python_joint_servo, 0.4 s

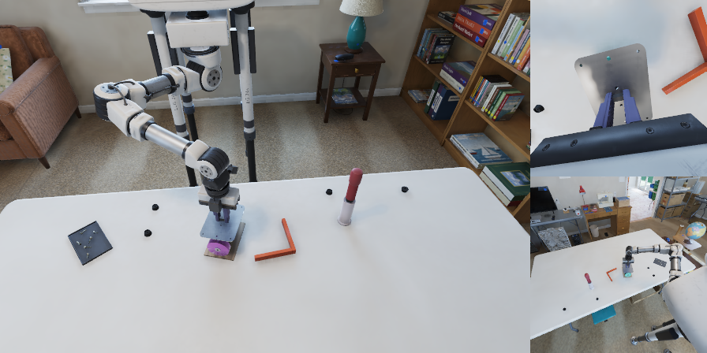R joints 47 99 -100 108 -84 77 -103, 717 45 108, 0 0 -100, 30 95 0, 17. Torso joints 635. Base. Camera 1331 127 851, -72 6 -69, 9 100 -1
arm.servo_j([0.827, 1.729, -1.752, 1.883, -1.471, 1.352, -1.806])
arm.gripper.move(0.017)
torso.move(0.635)
base.move(0.000, 0.000, 0.000)

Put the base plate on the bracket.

arm.servo_j([0.828, 1.728, -1.754, 1.886, -1.473, 1.350, -1.804])
arm.gripper.move(0.031)
